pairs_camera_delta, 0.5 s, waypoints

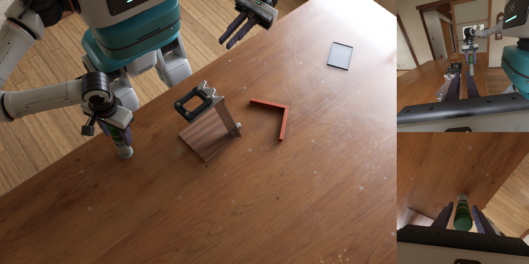R -236 13 1064, 0 45 89, -90 -40 20, 58. L 83 -268 1071, -65 73 -19, -75 -60 27, 17. Base. Camera 1828, 0 -46 -89

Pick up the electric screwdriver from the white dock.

R: position x=+0 y=+3 z=+5 rotation rx=-0.5 ry=+0.0 rz=+0.0 grip=-31 | base forward=+0 left=+0 turn_left=+0.0
